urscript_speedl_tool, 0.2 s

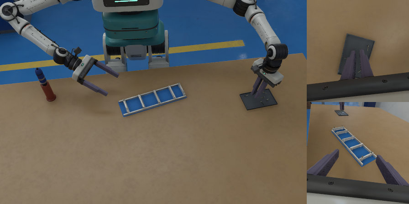R -250 1067 957, 85 42 -32, -35 0 -93, 109. L 413 1110 906, -13 99 0, -57 -7 82, 12. Base. Camera 1920, -4 78 62, 100 5 0

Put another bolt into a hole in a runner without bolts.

speedl(in_tool([0.000, 0.000, 0.000, 0.00, 0.00, 0.00]), a=5) # right
rq_move(37) # right
speedl(in_tool([-0.111, -0.124, 0.007, 0.19, -0.66, -0.19]), a=5) # left
rq_move(225) # left
set_base([0.000, 0.000, 0.00])
